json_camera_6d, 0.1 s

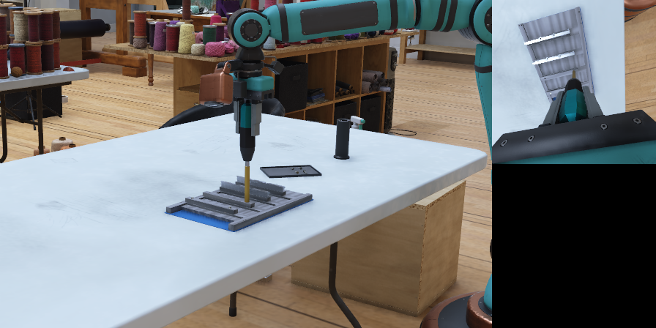R 3 -78 1816, -1 97 24, 79 15 -59, 33. Base. Camera 572, 2 -97 -25
{"arm": {"position": [0.003, -0.078, 1.816], "rotation": [0.609, -0.190, 0.770, 0.793, 0.154, -0.589], "gripper": 0.033}, "base": [0.000, 0.000, 0.000]}

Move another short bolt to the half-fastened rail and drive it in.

{"arm": {"position": [0.003, -0.078, 1.816], "rotation": [0.609, -0.189, 0.770, 0.793, 0.158, -0.588], "gripper": 0.000}, "base": [0.000, 0.000, 0.000]}
